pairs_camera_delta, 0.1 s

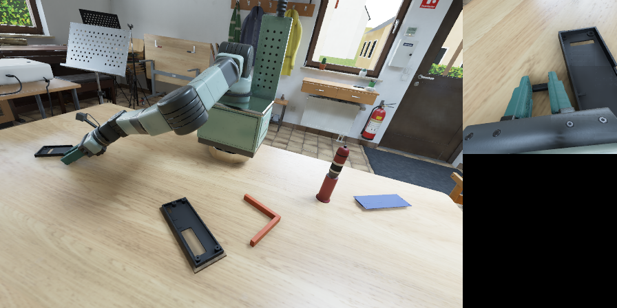R -567 12 734, -85 53 -1, -32 -50 80, 28. Camera 458, 12 -87 -49

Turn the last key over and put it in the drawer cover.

position x=-1 y=-6 z=-5 rotation rx=+1.6 ry=+7.0 rz=-4.8 grip=-3
